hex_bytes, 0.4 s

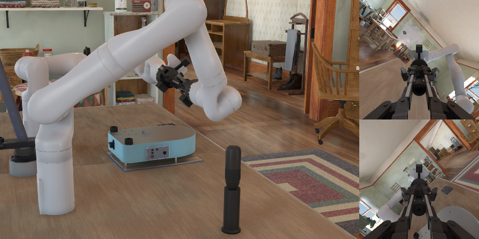R 17 293 1684, -33 0 94, 67 71 23, 26. L 0 294 1731, 33 0 -94, -66 -71 -23, 26. Camera 565, 0 24 97, 100 -1 0

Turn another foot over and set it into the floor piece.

7FB7F88018008008008CE800800800800800800BB5
